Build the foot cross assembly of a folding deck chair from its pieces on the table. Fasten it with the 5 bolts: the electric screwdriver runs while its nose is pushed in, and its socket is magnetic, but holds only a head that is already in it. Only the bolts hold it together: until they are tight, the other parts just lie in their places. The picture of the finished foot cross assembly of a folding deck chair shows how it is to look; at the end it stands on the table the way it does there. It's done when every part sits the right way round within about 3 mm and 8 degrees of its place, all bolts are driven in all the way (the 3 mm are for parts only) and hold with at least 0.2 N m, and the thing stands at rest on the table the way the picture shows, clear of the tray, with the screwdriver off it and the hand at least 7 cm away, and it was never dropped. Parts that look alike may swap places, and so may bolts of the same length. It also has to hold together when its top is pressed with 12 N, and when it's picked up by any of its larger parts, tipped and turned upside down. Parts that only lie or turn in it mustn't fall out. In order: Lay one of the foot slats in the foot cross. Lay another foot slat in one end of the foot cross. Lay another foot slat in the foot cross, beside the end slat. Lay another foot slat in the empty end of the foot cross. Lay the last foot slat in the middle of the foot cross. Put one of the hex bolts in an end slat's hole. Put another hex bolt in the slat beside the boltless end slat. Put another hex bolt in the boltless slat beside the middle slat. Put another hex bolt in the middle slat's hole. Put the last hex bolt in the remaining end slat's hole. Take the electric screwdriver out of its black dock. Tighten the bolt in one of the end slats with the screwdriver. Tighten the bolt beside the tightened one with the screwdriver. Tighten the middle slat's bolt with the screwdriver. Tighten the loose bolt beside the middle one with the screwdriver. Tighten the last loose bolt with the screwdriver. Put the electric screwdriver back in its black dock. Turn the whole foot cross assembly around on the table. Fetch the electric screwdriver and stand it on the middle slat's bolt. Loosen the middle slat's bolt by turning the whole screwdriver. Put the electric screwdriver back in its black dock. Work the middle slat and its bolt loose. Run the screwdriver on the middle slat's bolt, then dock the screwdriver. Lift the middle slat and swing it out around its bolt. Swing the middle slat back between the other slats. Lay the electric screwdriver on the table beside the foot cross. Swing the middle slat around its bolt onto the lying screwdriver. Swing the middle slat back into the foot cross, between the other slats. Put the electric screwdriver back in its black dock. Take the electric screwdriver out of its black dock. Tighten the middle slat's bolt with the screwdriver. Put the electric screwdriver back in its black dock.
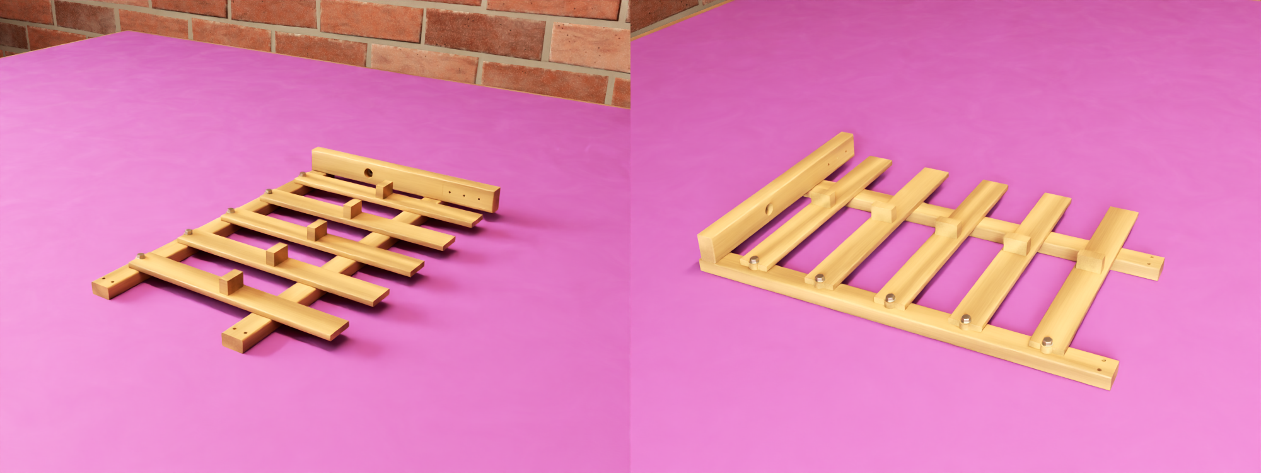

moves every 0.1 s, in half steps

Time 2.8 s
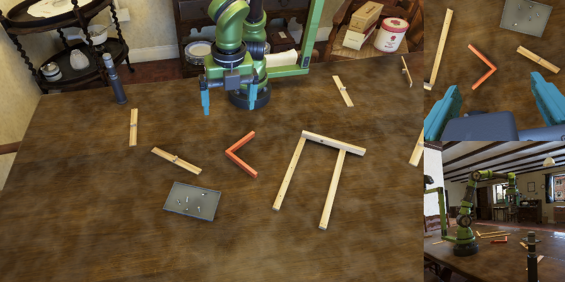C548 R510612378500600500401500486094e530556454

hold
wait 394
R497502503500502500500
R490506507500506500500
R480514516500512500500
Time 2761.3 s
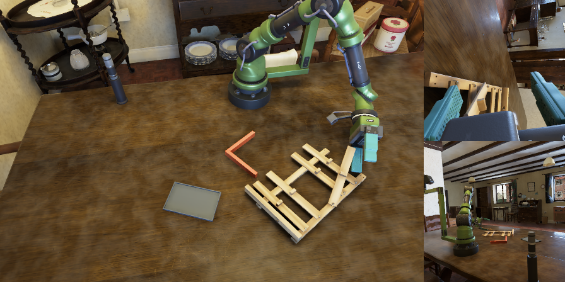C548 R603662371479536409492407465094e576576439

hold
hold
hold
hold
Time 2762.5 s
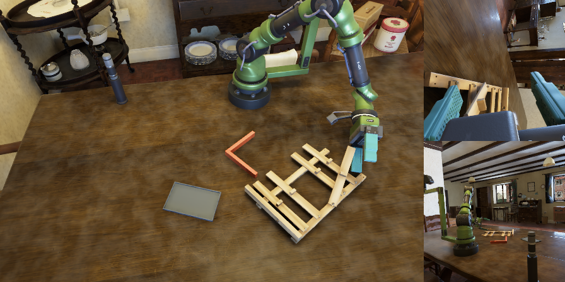C548 R603662371479536409492407465094e576576439

hold
hold
hold
hold
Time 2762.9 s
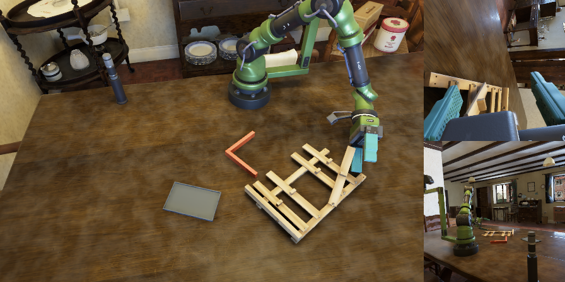C548 R603662371479536409492407465094e576576439

hold
hold
hold
hold
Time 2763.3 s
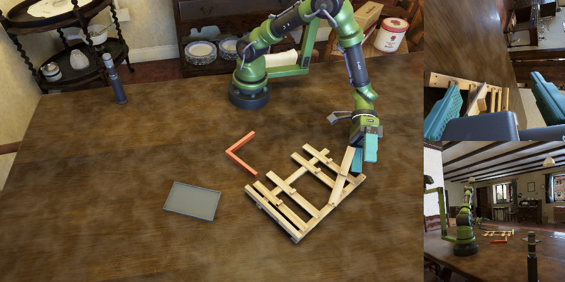C548 R603662371479536409492407465094e576576439

hold
hold
hold
hold
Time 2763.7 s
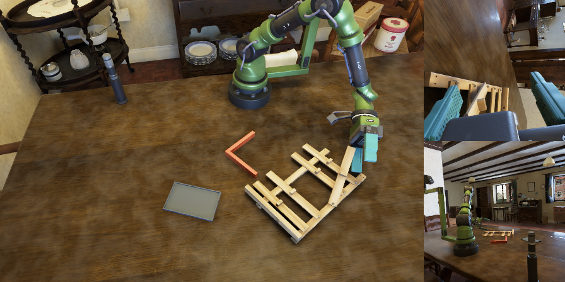C548 R603662371479536409492407465094e576576439

hold
hold
hold
hold
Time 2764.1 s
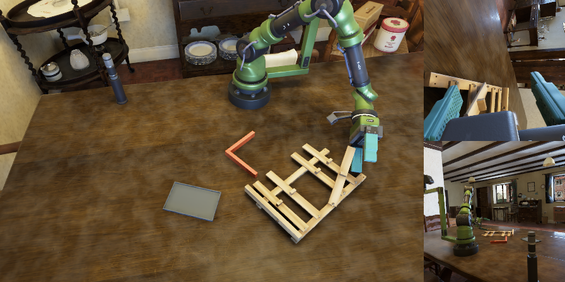C548 R603662371479536409492407465094e576576439

hold
hold
hold
hold
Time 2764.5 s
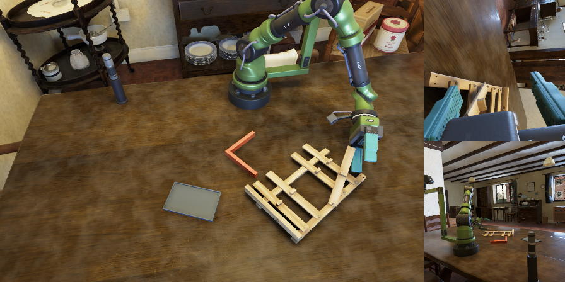C548 R603662371479536409492407465094e576576439

hold
hold
hold
hold
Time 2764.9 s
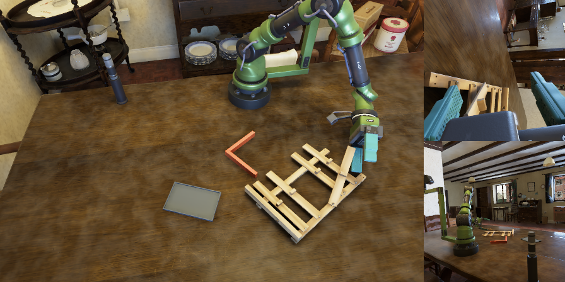C548 R603662371479536409492407465094e576576439

hold
hold
hold
hold
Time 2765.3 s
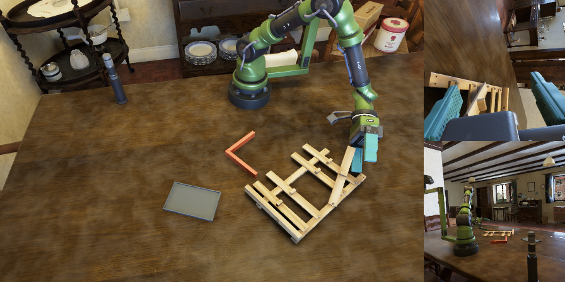C548 R603662371479536409492407465094e576576439

hold
hold
hold
hold
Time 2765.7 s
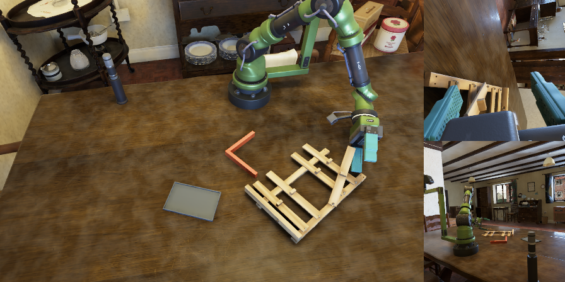C548 R603662371479536409492407465094e576576439

hold
hold
hold
hold
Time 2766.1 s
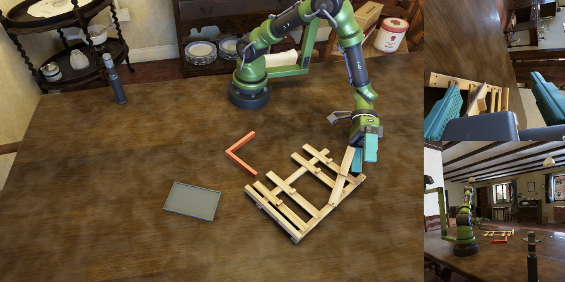C548 R603662371479536409492407465094e576576439

hold
hold
hold
hold
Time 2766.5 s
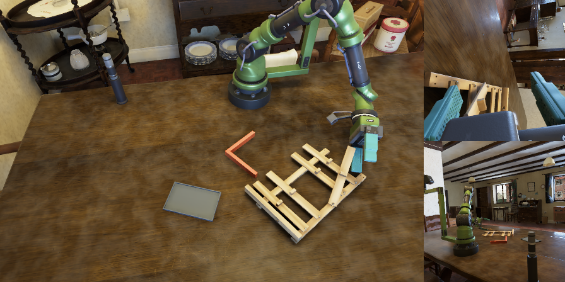C548 R603662371479536409492407465094e576576439

hold
hold
hold
hold
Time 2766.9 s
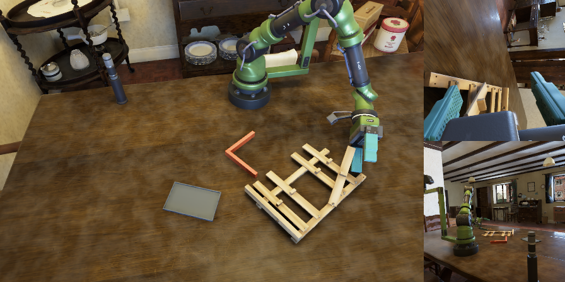C548 R603662371479536409492407465094e576576439

hold
hold
R500502500
R500502500499500501500
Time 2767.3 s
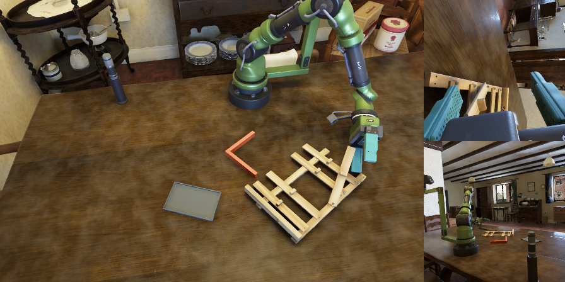C548 R603662371479536409492407465094e576576439

R501502501
R501504501497500500500
hold
R499504501
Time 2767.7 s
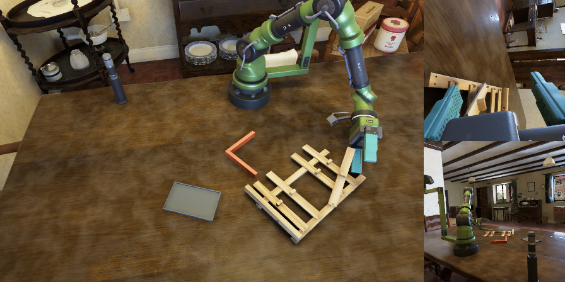C548 R603663371479534408492406467094e577577439

R499506501499500501500
R501506501497500500500
R501504501497500500500
R501502501496500501500
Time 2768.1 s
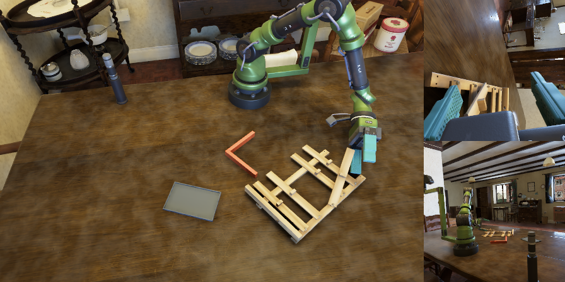C548 R603664371479532408492405468094e579579439

R501502501496500501500
R500504503496500501500
R500504503
R501502501496500501500
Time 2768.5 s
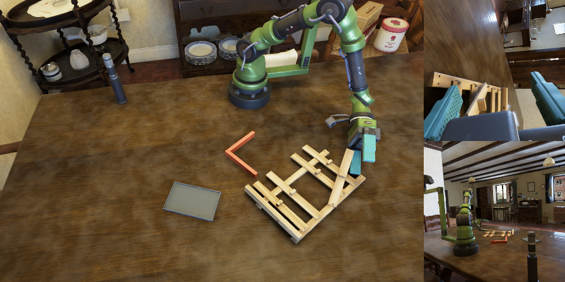C548 R604665372479529407494404471094e580580439

R501502501
R501504504496500501500
R500504503496500501500
R501502501496500501500
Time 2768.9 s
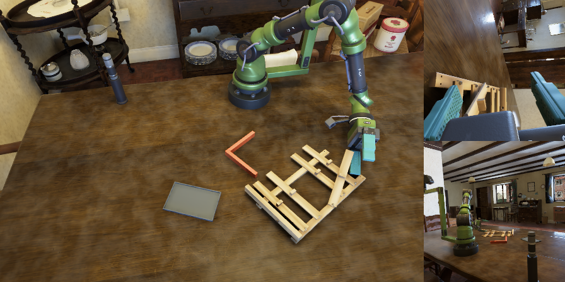C548 R604665372478526406494403474094e582582440

R501502501496500501500
R501502501496500501500
R501502501496500501500
R500502503496500501500
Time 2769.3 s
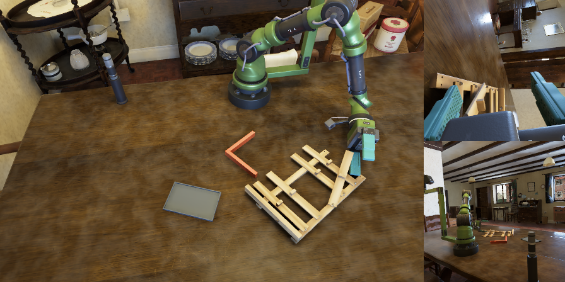C548 R604666373478522405495403478094e584583440

R500502503497500500500
R500504503497500500500
R501502501496500501500
hold
